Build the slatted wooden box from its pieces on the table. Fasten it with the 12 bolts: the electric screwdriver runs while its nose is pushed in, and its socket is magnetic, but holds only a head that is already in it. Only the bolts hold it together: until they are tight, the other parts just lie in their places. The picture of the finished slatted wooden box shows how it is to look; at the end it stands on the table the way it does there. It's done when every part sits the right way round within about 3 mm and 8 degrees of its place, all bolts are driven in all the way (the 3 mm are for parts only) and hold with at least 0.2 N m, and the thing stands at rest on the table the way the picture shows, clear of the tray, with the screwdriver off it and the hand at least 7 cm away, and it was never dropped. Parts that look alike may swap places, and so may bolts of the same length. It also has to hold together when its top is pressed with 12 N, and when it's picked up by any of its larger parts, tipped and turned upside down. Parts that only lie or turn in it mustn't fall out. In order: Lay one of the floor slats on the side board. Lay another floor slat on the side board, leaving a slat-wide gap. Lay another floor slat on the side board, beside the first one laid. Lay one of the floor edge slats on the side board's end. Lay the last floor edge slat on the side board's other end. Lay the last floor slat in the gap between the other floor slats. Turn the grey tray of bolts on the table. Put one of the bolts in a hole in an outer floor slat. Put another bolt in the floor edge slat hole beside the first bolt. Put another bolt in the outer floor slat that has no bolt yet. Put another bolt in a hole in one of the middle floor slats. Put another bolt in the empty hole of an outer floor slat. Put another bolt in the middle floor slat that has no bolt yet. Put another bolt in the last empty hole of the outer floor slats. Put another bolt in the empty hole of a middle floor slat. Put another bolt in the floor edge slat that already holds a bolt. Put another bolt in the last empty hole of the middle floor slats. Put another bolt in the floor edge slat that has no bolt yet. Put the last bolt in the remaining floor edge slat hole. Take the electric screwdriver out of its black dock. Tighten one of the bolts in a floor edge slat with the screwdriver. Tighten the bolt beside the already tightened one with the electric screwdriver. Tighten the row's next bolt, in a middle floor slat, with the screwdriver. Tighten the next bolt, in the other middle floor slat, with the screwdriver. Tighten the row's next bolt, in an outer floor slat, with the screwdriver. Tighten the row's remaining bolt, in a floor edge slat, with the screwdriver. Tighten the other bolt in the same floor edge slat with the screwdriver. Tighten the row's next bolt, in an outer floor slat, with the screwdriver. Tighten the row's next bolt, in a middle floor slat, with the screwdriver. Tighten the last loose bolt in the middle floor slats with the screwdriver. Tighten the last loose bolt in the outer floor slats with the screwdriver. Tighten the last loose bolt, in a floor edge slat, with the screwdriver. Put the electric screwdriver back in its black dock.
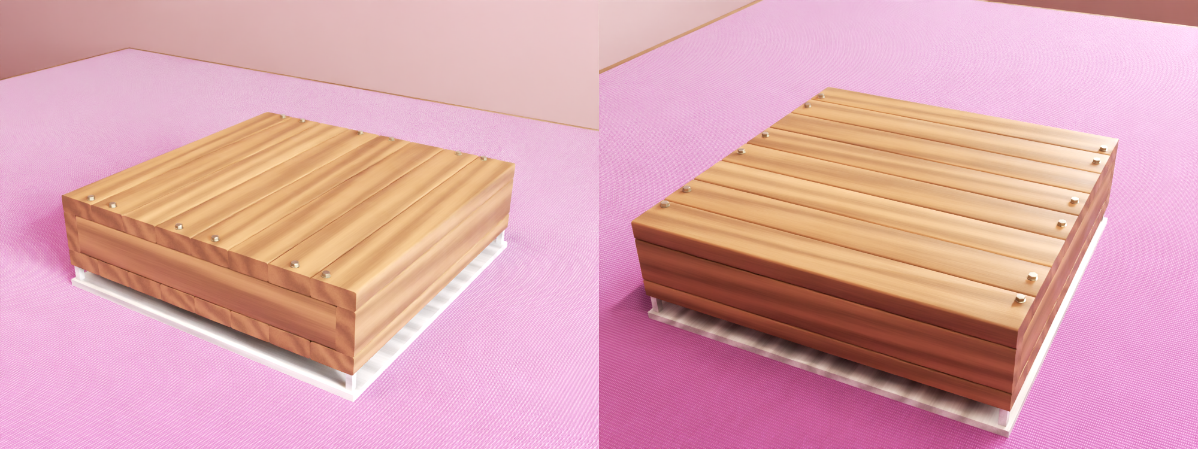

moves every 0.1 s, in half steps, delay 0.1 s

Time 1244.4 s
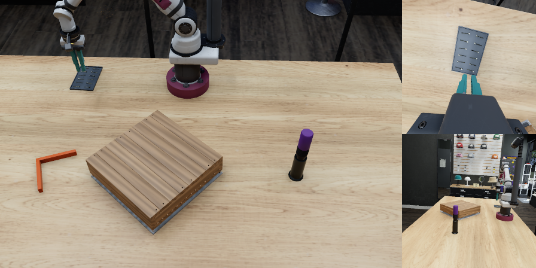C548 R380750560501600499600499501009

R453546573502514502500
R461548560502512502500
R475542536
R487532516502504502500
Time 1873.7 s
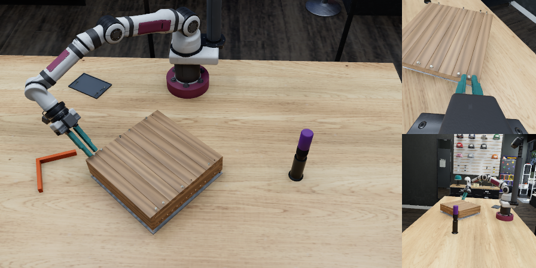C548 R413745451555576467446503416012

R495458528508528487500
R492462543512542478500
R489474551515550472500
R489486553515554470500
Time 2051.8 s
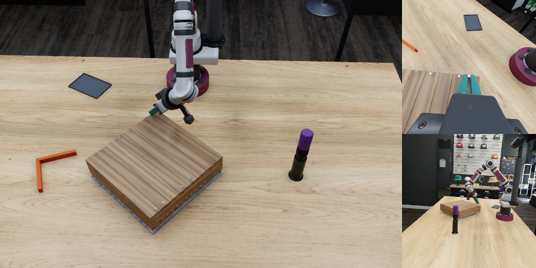C548 R456742493452576544568500573006

R502506502
R500500500500500500500
hold
hold
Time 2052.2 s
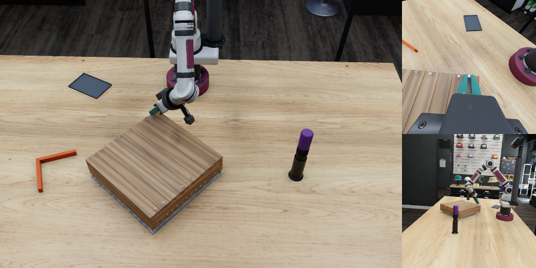C548 R456742493452576544568501573006

hold
hold
hold
hold
hold
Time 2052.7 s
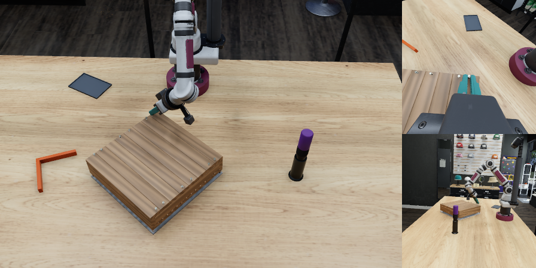C548 R456742493452576544568501573006

hold
hold
hold
hold
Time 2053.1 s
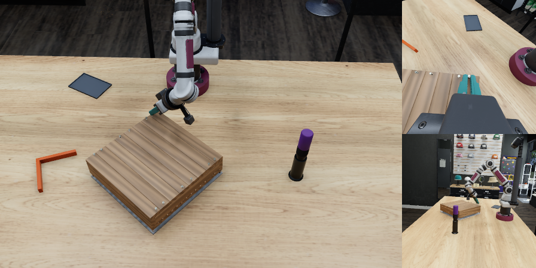C548 R456742493452576544568501573006

hold
hold
hold
hold
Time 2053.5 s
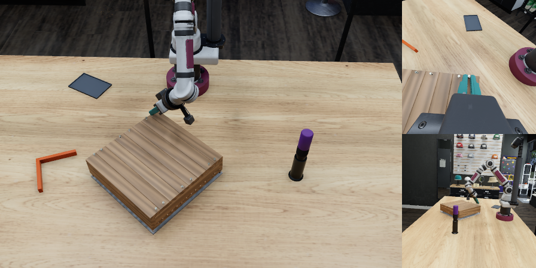C548 R456742493452576544568501573006

hold
hold
hold
hold
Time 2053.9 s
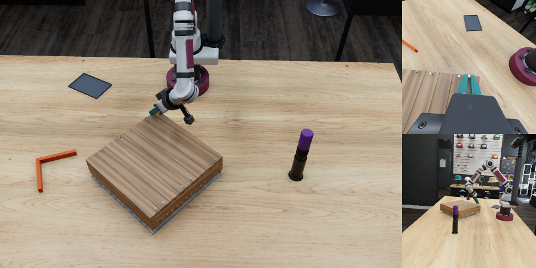C548 R456742493452576544568501573006

hold
hold
hold
hold
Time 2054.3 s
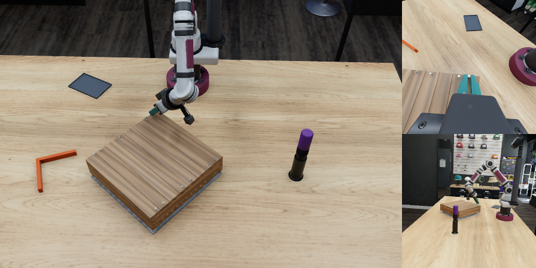C548 R456742493452576544568501573006

hold
hold
R500498500
R500494502
R500490502
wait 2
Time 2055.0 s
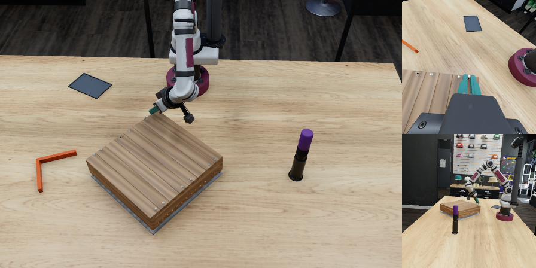C548 R456741493452576544568501573006

hold
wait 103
R500502500
R502506500
R502506500
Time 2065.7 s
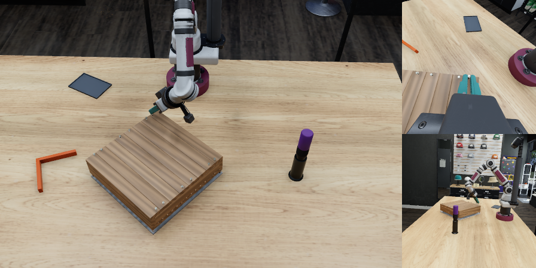C548 R456741493452576544568501573006

R500504500
R500504500
R500504500
hold
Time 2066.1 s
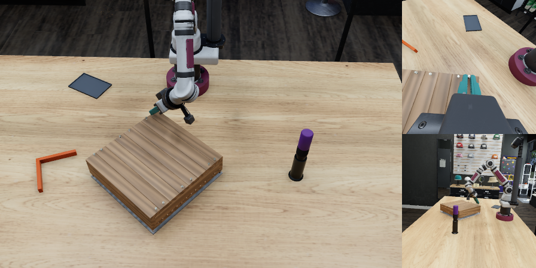C548 R456742493452576544568501573006

R500502500
R500504500
R500504500
R500504500498500498500
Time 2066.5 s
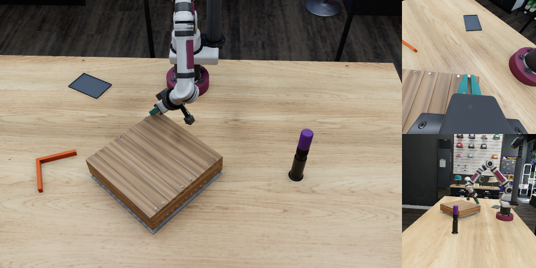C548 R456743493452576544568501573006

R500504500
R500506500
R500506500
R500506500
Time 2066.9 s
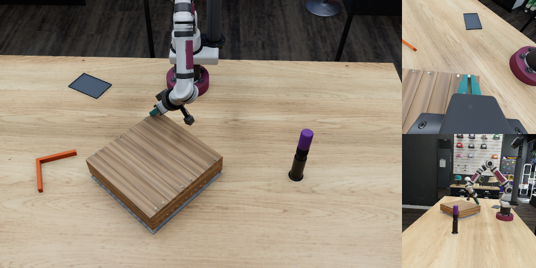C548 R456744493453576544568500573006

hold
hold
hold
hold
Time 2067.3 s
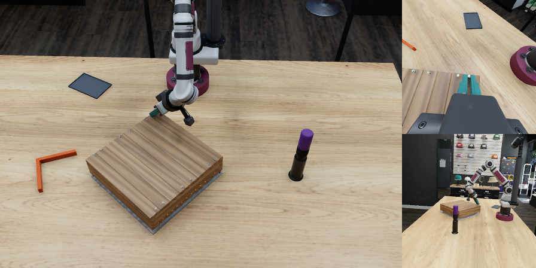C548 R456745493453576544568500573006

hold
hold
hold
hold
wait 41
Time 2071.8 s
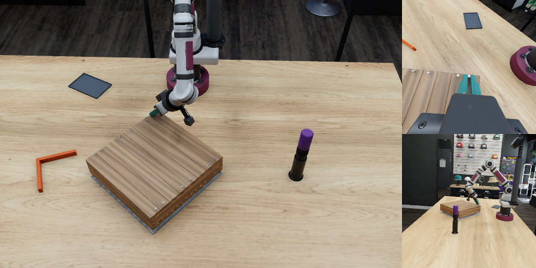C548 R456745493453576544568500573006

hold
hold
hold
hold
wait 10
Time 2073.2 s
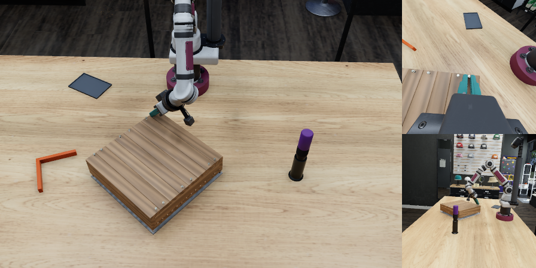C548 R456745493453576544568500573006

hold
hold
R500500500500500502514
R500500500500500502506
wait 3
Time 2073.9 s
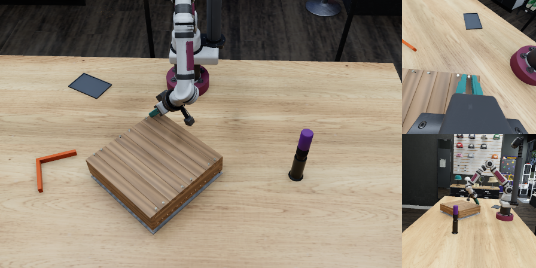C548 R456745493452576544568501573012

hold
hold
hold
hold
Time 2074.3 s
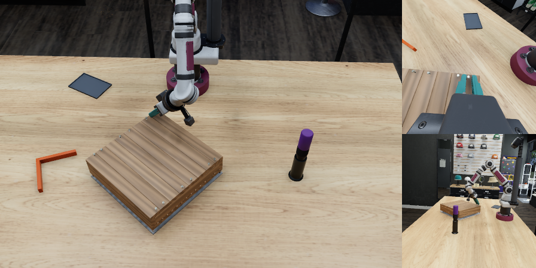C548 R456745493452576544568501573012

hold
hold
hold
hold
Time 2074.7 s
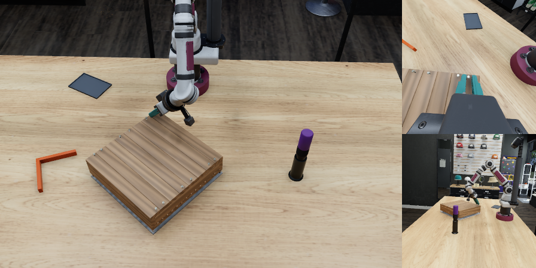C548 R456745493452576544568501573012

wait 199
R500498500
R500484500
R503468496500498498500
R516452489501486496500
R534442478499472494504
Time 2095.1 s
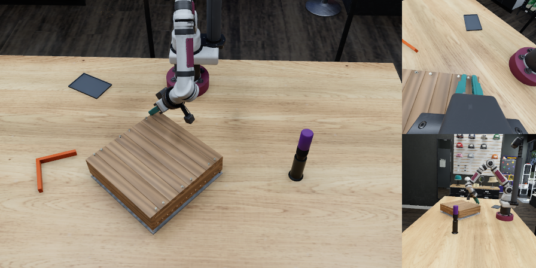C548 R457741493452576543568501573012

R555446465498458489500
R570456458498448487512
R579466455498442487500
R583472456498442487509
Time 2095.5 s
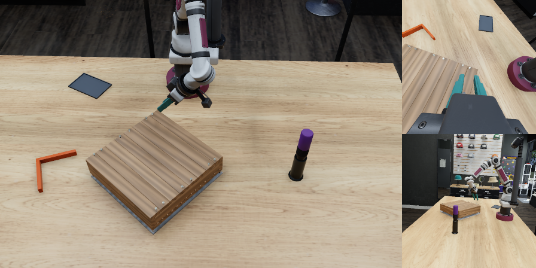C548 R468730486447580527543498590024

R587476458500440488500
R589480459500440490508
R592482459499440492500
R596482462499440492509
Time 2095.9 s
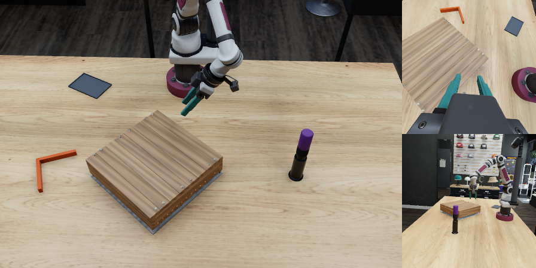C548 R486724476446584502500497600041

R598482462497440491500
R600484465497440493507
R603486467497438495500
R605486468496438497500
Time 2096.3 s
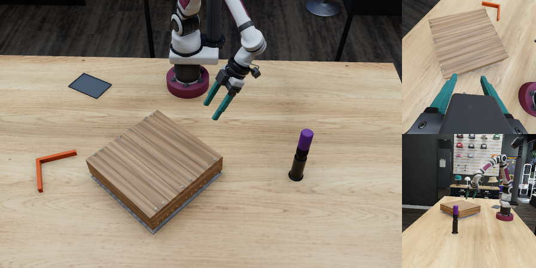C548 R507720469454586479457499590057

R604488472496440497500
R606490476496440497500
R609490479494440499500
R609492479494440501500
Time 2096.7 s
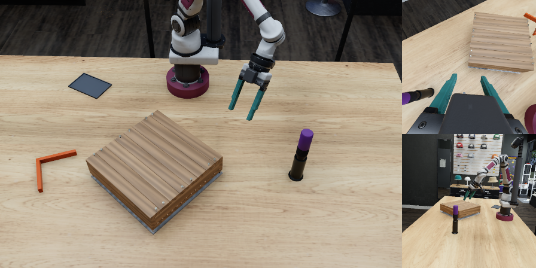C548 R530717463468586459422501563057

R609494481494442501500
R611496483492442501500
R608500485490442500500
R605508482490444500500
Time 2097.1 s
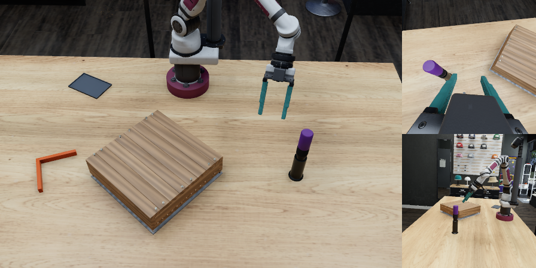C548 R553715459487583445403501525057

R592520476492452501500
R572532472492464501500
R541534475494480499500
R516528480
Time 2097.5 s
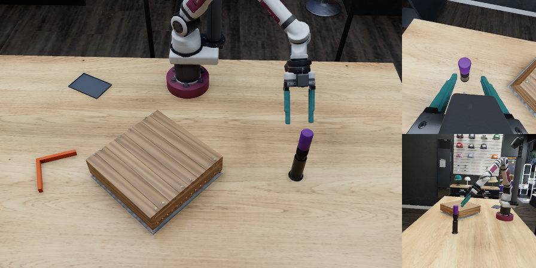C548 R572719454505579439400499491057

R504516489
R503506496500498500500
hold
R500500500
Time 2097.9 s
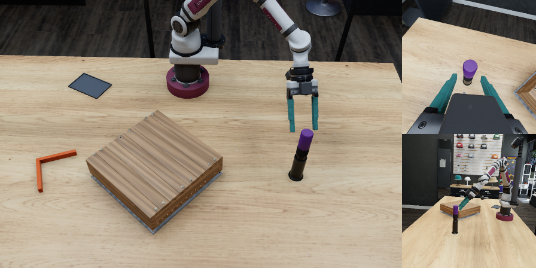C548 R574723452507578438401500488057

hold
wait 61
R501506496
R500518486
R502532476
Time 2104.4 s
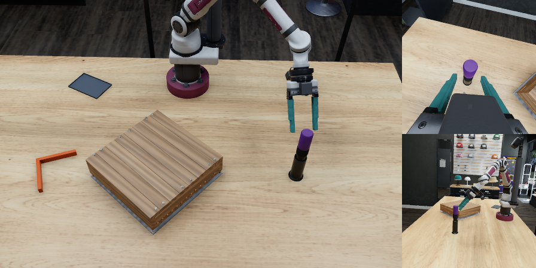C548 R574724451507579439401500487057

R504540468
R504542466
R503538470
R504530476
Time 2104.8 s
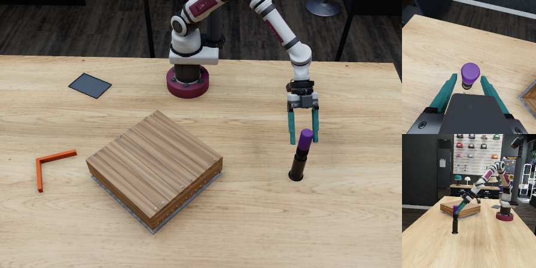C548 R575732445507579439401499488057

R503520482
R502512490
R501504496
hold
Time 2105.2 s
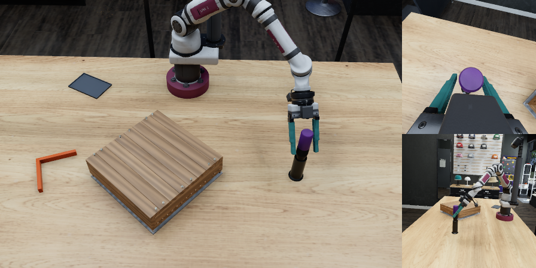C548 R575736441507579439401499488057

hold
R500500500500500500460
R500500500500500500460
R500500500500500500460
R500500500500500500460
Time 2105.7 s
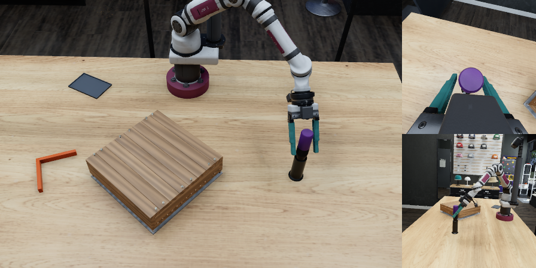C548 R575737441507579439401500488056

R500500500500500500460
hold
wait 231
R500498500
R500486500
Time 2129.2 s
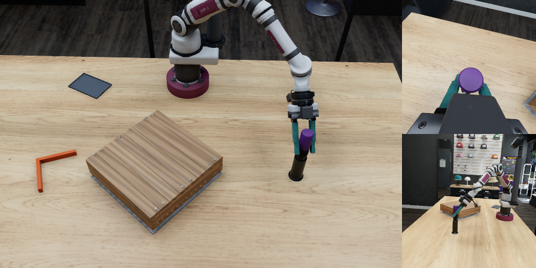C548 R575737441507579439401500488036

R500470498
R500452498
R500438500
R500434502
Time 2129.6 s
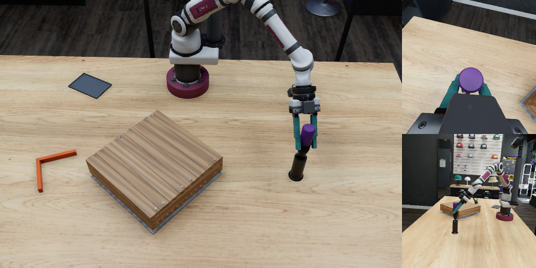C548 R575729441507579439401500487036

R500436500
R500436500
R496438499
R480438498500506500500
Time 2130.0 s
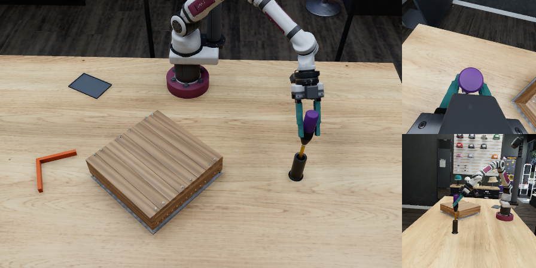C548 R575715441507579439401500487036

R460440497500514500500
R432450496500520500500
R410464494502526500500
R399474496502530500500
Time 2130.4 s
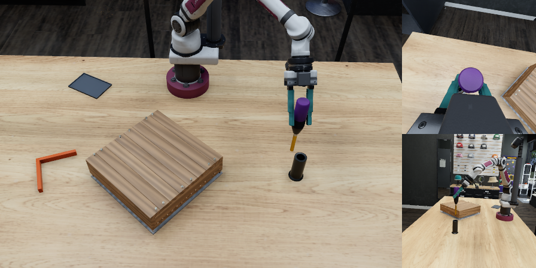C548 R564704440501579438400500498036

R395482498500532502500
R393488497500532502500
R393492497502532502500
R392498501500532502500
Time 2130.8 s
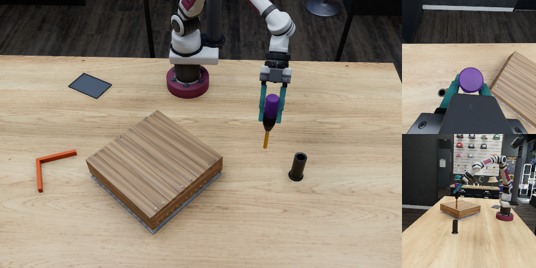C548 R542701440488579440402500520036

R394504502500532502500
R396512502500532502500
R398520500500532502500
R410528502498528502500
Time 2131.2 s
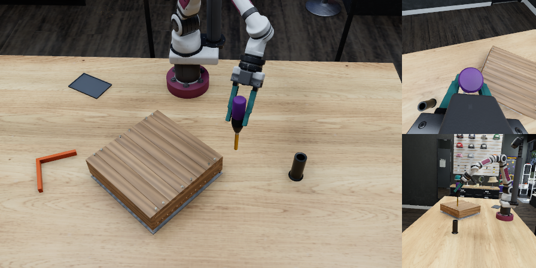C548 R519702440474579444409500542036

R426536503498522502500
R453536502500514502500
R480530500
R492518501
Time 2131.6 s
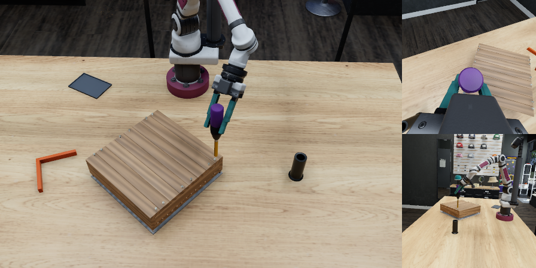C548 R506710440466578448416500554036

R498506502
hold
hold
hold
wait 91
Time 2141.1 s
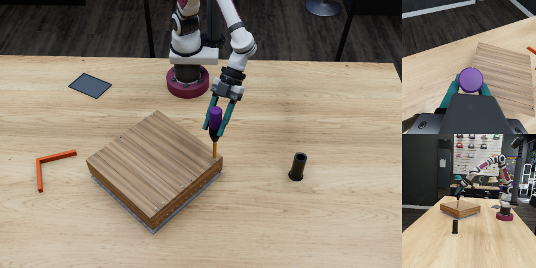C548 R506711440466578448416500554036

hold
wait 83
R500500500
R502504502
R504506503
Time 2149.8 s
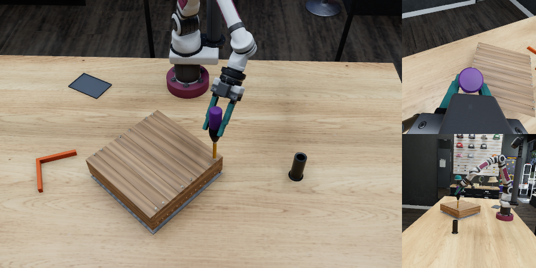C548 R506712440466578448416500554036

R502504502
R500504502
R500504500
R500504500
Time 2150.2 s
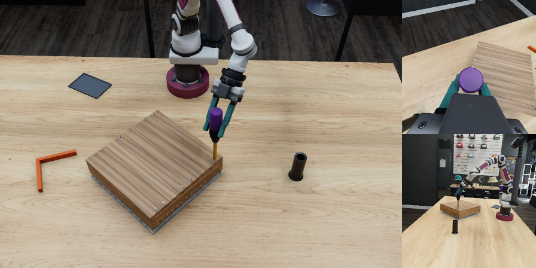C548 R506713440466578448416500554036

R500506500
R500506500
R500504500
R500506500
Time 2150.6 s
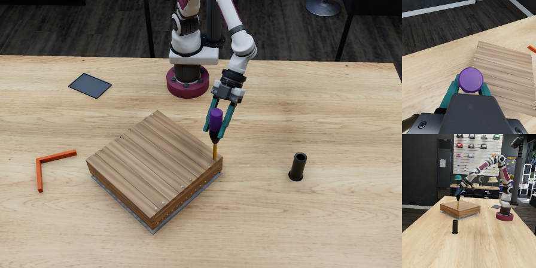C548 R506714440466578448416499554036

hold
R500506500
hold
hold
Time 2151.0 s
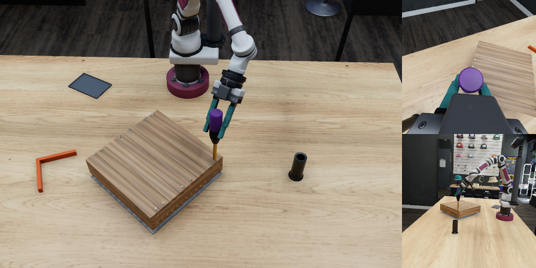C548 R506714440466578448416499554036

hold
hold
R500506500
hold
